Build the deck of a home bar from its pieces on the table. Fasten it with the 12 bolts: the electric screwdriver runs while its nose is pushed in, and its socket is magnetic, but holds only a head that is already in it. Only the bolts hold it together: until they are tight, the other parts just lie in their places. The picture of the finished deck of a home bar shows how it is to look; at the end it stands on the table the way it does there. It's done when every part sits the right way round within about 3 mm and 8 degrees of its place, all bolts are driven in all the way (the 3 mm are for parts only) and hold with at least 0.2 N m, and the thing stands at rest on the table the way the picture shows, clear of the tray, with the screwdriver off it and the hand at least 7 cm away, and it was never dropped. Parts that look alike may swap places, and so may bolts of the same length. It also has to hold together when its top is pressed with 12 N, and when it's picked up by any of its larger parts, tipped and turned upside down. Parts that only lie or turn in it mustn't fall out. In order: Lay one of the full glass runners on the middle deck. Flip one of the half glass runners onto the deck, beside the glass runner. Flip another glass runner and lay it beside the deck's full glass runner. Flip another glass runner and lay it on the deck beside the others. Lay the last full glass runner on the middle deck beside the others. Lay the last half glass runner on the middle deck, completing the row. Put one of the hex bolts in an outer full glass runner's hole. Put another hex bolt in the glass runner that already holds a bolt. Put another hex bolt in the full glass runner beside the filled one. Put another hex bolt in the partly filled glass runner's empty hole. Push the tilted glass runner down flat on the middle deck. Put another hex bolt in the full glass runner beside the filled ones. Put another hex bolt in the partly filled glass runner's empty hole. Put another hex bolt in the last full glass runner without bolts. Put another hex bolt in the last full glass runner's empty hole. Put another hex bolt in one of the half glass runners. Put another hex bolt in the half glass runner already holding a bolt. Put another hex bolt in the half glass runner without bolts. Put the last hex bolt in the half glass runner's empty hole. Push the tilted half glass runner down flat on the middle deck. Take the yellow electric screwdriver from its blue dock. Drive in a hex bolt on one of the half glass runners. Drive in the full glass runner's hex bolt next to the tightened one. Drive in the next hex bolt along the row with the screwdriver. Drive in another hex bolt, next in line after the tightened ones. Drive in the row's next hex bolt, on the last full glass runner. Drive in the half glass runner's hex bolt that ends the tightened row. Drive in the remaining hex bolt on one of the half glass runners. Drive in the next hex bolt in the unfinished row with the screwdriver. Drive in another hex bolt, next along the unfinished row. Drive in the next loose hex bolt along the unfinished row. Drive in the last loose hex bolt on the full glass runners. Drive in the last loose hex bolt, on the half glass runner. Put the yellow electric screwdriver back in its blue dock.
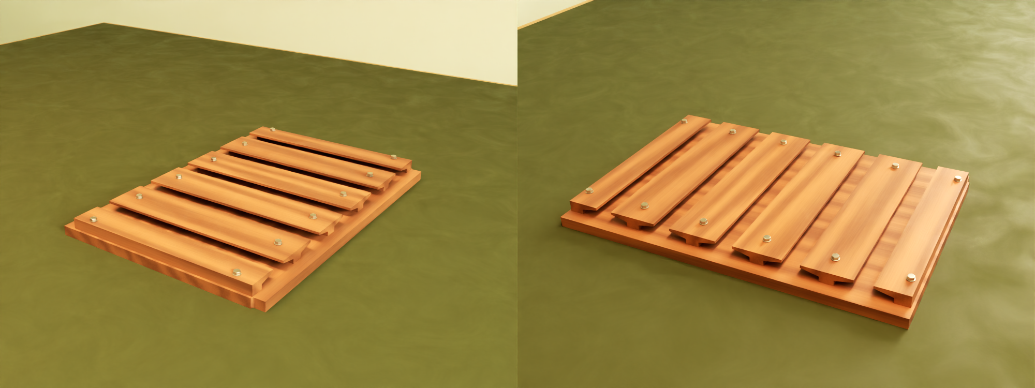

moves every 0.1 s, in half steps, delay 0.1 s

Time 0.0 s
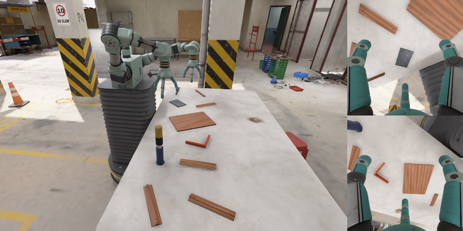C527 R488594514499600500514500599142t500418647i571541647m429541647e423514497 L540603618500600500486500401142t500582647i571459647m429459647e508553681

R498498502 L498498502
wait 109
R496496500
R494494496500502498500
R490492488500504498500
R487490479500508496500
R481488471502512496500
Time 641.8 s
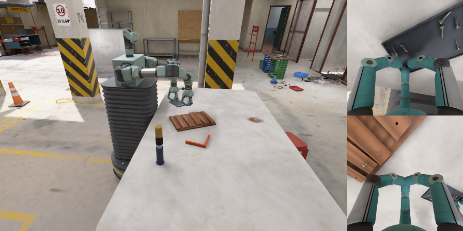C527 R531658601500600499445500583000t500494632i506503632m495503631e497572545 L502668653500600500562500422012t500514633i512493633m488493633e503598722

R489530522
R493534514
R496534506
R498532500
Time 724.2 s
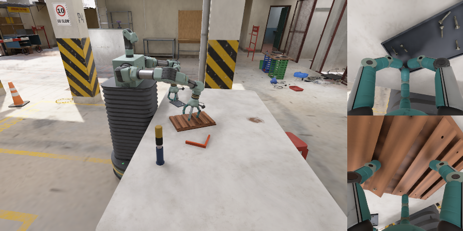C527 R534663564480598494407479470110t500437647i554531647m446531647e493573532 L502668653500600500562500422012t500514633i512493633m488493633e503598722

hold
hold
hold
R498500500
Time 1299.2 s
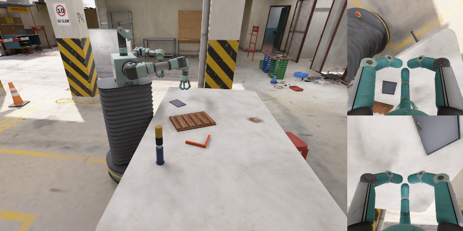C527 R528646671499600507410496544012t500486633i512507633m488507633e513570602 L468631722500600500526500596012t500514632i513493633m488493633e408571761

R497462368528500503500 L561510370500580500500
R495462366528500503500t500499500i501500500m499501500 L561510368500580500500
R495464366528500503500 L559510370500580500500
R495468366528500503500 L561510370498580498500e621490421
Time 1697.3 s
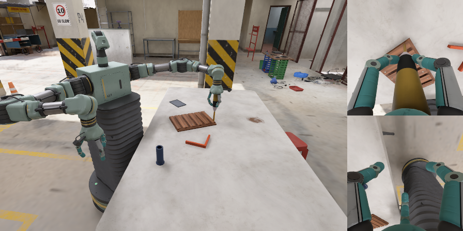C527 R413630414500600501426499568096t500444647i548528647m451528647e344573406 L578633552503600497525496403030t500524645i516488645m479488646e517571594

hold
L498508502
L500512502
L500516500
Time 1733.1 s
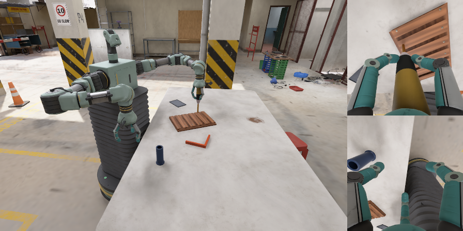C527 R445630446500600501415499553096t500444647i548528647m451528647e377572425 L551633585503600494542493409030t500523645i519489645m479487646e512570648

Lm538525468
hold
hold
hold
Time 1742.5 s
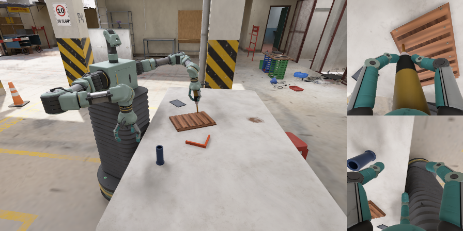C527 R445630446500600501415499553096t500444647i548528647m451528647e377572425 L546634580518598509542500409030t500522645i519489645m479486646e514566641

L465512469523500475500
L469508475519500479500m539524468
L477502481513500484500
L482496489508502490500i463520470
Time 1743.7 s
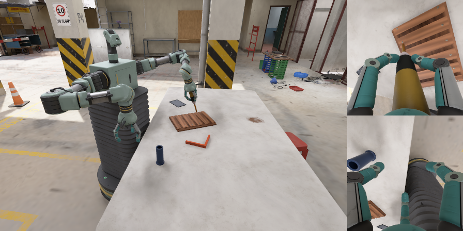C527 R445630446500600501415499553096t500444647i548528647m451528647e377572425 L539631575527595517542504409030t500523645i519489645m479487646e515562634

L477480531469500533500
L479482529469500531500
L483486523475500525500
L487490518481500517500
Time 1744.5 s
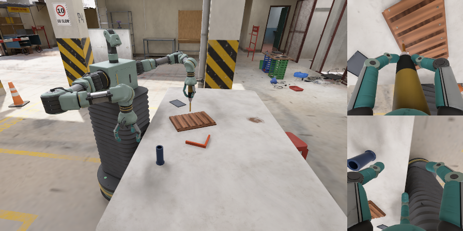C527 R445630446499600501415499553096t500444647i548528647m451528647e377572425 L535627581504600493542493410030t500523645i519489645m479487646e510567652

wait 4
L500496500
L510500496502500502500i463519470
L520506495504500504500
L522510493
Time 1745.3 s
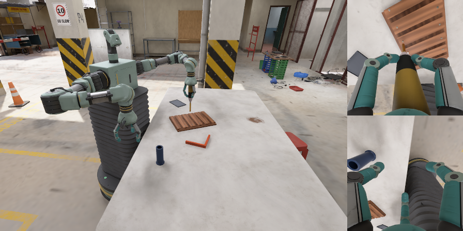C527 R445630446500600501415499553096t500444647i548528647m451528647e377572425 L535627581503600494542493410030t500522645i519489645m479487646e510567652

L516512495504500502500
L506510496
L500506500
hold
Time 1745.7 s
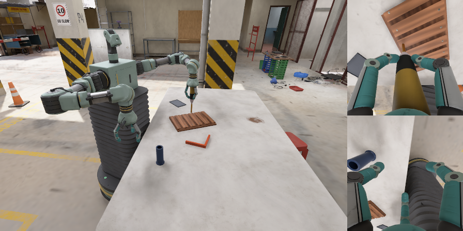C527 R445630446499600501415499553096t500444647i548528647m451528647e377572425 L538630580501600496542495409030t500522645i519489645m479487646e511568649

L498498502
hold
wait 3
Lm538525468
hold
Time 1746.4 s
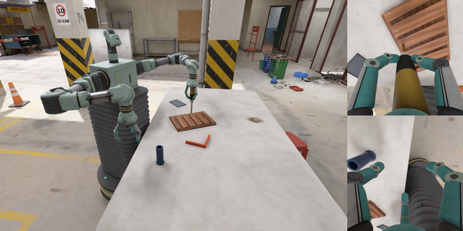C527 R445630446500600501415499553096t500444647i548528647m451528647e377572425 L538630580502600496542495409030t500522645i519489645m479487646e511568648

L498498500
L498500500
Lm539525468
L496500500
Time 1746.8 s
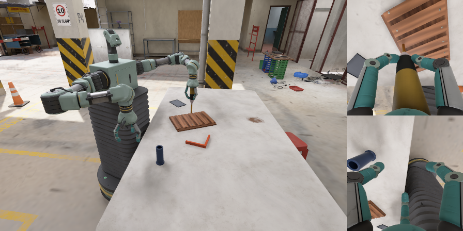C527 R445630446500600501415499553096t500444647i548528647m451528647e377572425 L538631580502600496542495409030t500522645i519489645m479487646e512568648

L496500502
hold
L496500504
L496500506
L496500506500500502500
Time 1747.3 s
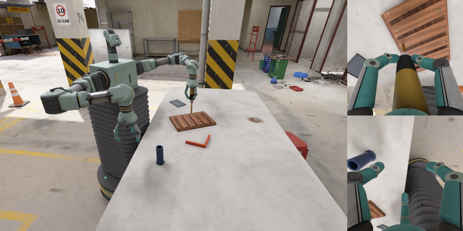C527 R445630446500600501415499553096t500444647i548528647m451528647e377572425 L538631580502600496542495409030t500523645i519489645m479487646e512568648

L496500506
hold
L496496504
L496498502
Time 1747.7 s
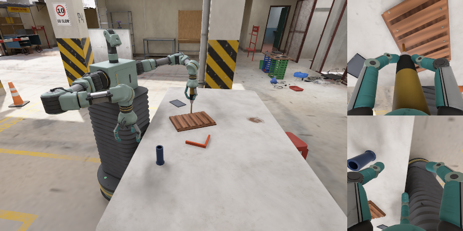C527 R445630446499600501415499553096t500444647i548528647m451528647e377572425 L538631580501600496542495409030t500523645i519489645m479487646e511569649

hold
L496500502500500500500
L496502502
L496504502498500500500
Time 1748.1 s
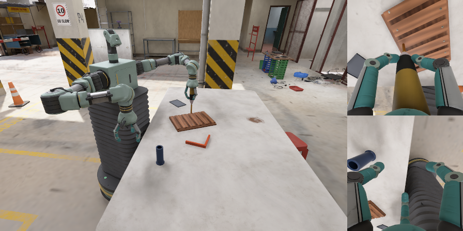C527 R445630446500600501415499553096t500444647i548528647m451528647e377572425 L537631580502600495542495409030t500523645i519489645m479487646e511569649

L498506504
L498506504498500500500
hold
L498504500
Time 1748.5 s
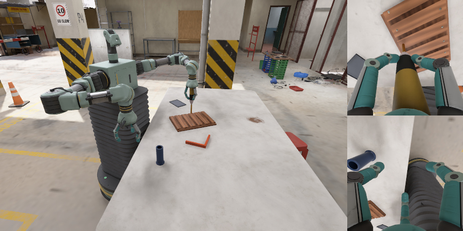C527 R445630446500600501415499553096t500444647i548528647m451528647e377572425 L537632581502600494542494409030t500523645i519489645m479487646e511569650

hold
L500506500
L500506500
L500508500
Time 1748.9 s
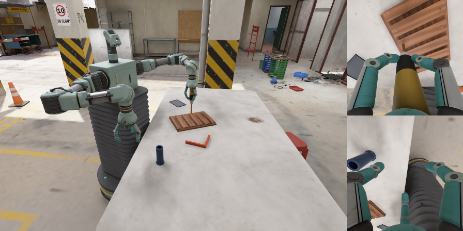C527 R445630446500600501415499553096t500444647i548528647m451528647e377572425 L537632580503600494542493409030t500523645i519489645m479487646e511570650

L498508500
L498510502
Li463519471
L498510502
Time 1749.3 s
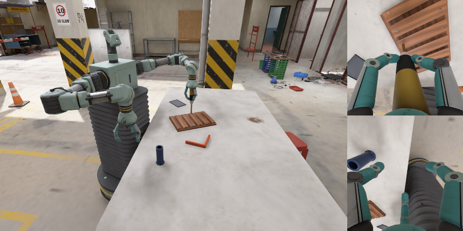C527 R445630446500600501415499553096t500444647i548528647m451528647e377572425 L537632580503600494542494410030t500522645i519489645m479487646e511570650

hold
hold
L500510502
hold
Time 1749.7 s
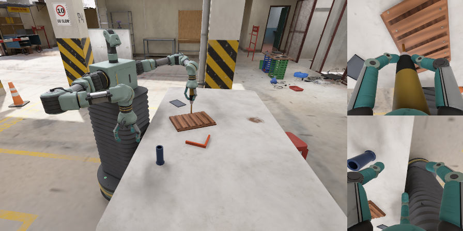C527 R445630446500600501415499553096t500444647i548528647m451528647e377572425 L537633580503600494542494410030t500522645i519489645m479487646e511570650

hold
hold
hold
hold
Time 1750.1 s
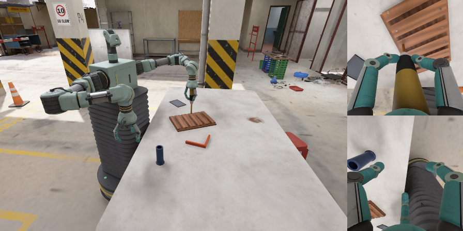C527 R445630446500600501415499553096t500444647i548528647m451528647e377572425 L537633580503600494542494410030t500522645i519489645m479487646e511570650

hold
hold
hold
hold
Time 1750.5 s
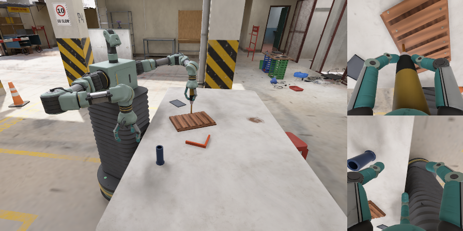C527 R445630446500600501415499553096t500444647i548528647m451528647e377572425 L537633580503600494542494410030t500522645i519489645m479487646e511570650

L498508502
L498512502
L496514500
L496518500
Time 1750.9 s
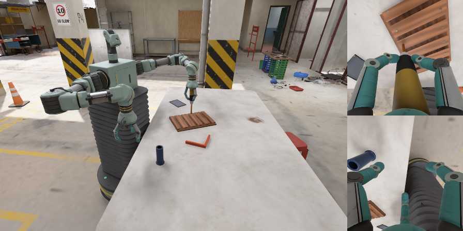C527 R445630446500600501415499553096t500444647i548528647m451528647e377572425 L537633580503600494542494410030t500522645i519489645m479487646e511570650

L498522500
L498522502
Li463521471m539524469
hold
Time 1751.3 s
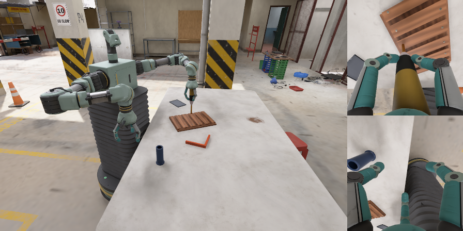C527 R444630446500600501415499553096t500444647i548528647m451528647e377572425 L537633580503600494542494410030t500522645i519489645m479486646e511570649

hold
L500522504
hold
hold
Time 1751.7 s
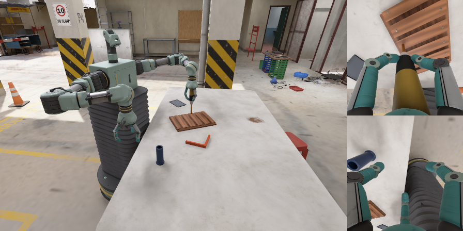C527 R444630446500600501415499553096t500444647i548528647m451528647e378572425 L537633580503600495542494410030t500522645i519489645m479486646e511570649

hold
L498522502
hold
hold
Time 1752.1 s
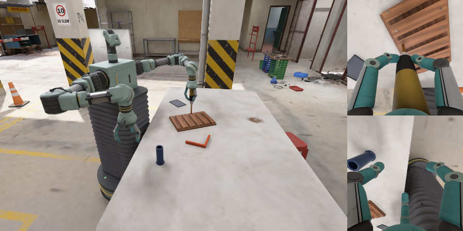C527 R444630446500600501415499553096t500444647i548528647m451528647e378572425 L537633580503600494542494410030t500522645i519489645m479486646e511570649

L498522504
hold
hold
L500522502
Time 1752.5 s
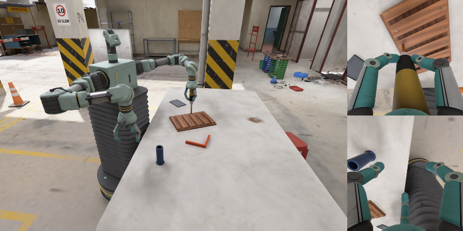C527 R444630446500600501415499553096t500444647i548528647m451528647e378572425 L537634580503600495542494410030t500522645i519489645m479486646e511570649

hold
hold
L498522504
L498522504
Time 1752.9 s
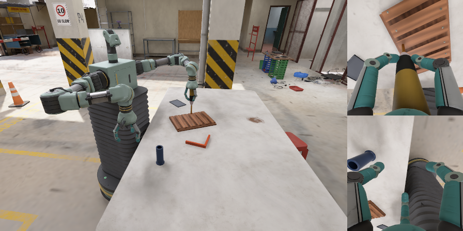C527 R444630446500600501415499553096t500444647i548528647m451528647e378572425 L537634580503600495542494410030t500522645i519489645m479486646e512571649

hold
hold
hold
hold
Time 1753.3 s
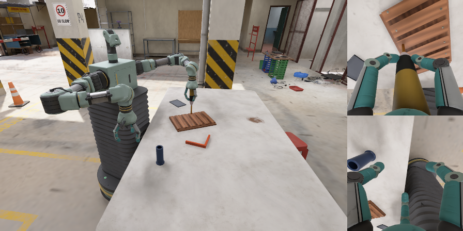C527 R444630446500600501415499553096t500444647i548528647m451528647e378572425 L537634580503600495542494410030t500522645i519489645m479486646e511571649

hold
hold
hold
hold
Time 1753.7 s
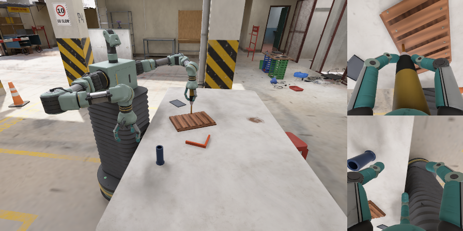C527 R444630446500600501415499553096t500444647i548528647m451528647e378572425 L537634580503600495542494410030t500522645i519489645m479486646e511571649

hold
hold
hold
hold
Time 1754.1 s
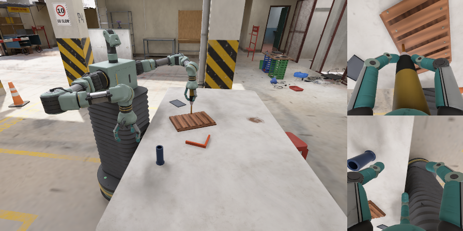C527 R444630446500600501415499553096t500444647i548528647m451528647e378572425 L537634580503600495542494410030t500522645i519489645m479486646e511571649

hold
L496520502
hold
hold
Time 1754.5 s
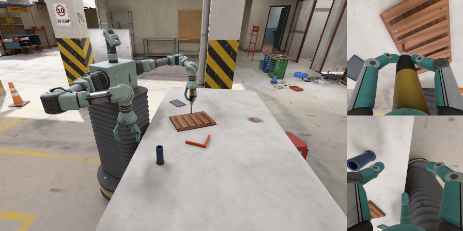C527 R444630446500600501415499553096t500444647i548528647m451528647e378572425 L537634580503600495542494410030t500522645i519489645m479486646e511571649

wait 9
L496518502
L490510496504500496500
L482502487508500490500
L473500477517500483500
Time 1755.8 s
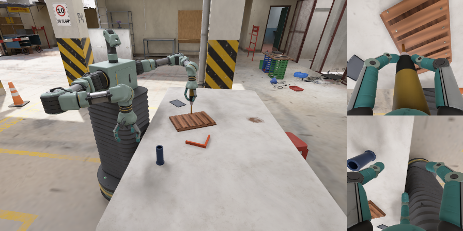C527 R445630446500600501415499553096t500444647i548528647m451528647e378572425 L537634580504600496542494410030t500522645i519489645m479486646e512571649

L465500471521502477500i463521470m539524468
L459502464525502473500
L455506462527500471500e523468409
L455508462529500469500i463520470
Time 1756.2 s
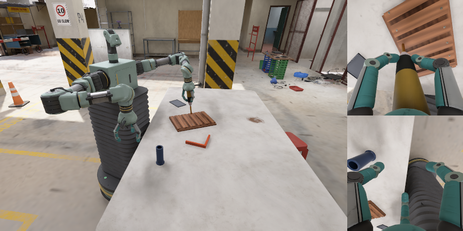C527 R445630446499600501415499553096t500444647i548528647m451528647e377572425 L533634576516599507542500409030t500522645i520490645m480486646e514567642

L459510464527500471500m538525469
L465510469525500475500
L471510475519500479500
L477504481515500485500
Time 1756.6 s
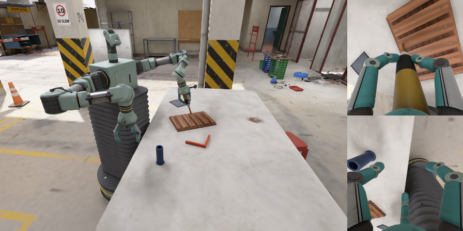C527 R445630446500600501415499553096t500444647i548528647m451528647e377572425 L527635571530593522542507410030t500522645i520490645m480486646e517562627

L482496487i462519470
L492488494
L498480500496500504500m538525468
L504472506490502510500
